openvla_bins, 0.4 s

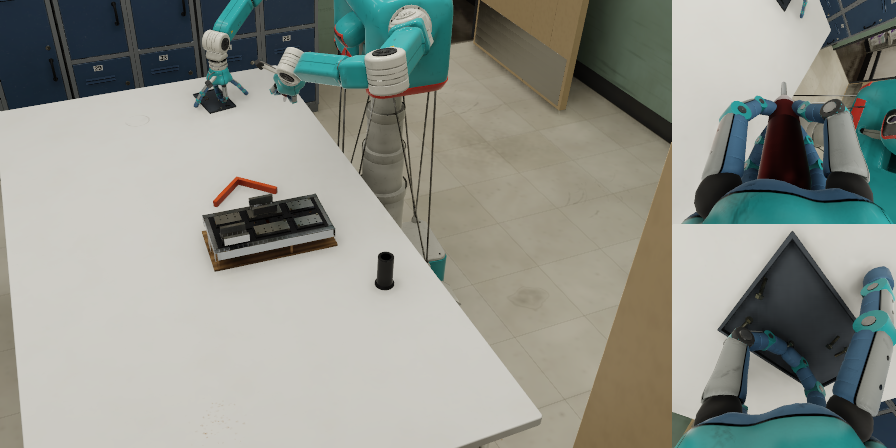R -388 -417 2554, -1 79 61, -50 -53 68, 0, tips 0 -5 111, 91 0 112, 0 6 111, -91 0 113. L -135 -375 2092, -13 10 99, -37 -93 5, 26, tips 0 21 122, 20 0 122, 0 -19 122, -19 0 122. Base. Camera 1233, 1 -79 -61

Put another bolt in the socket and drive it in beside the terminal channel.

128 121 123 128 128 128 0 128 130 126 126 128 130 128 125 126 129 128 129 128 128 128 128 128 128 23 128 128 128 128 128 128 128 128 128 128 128 128 128 128 128
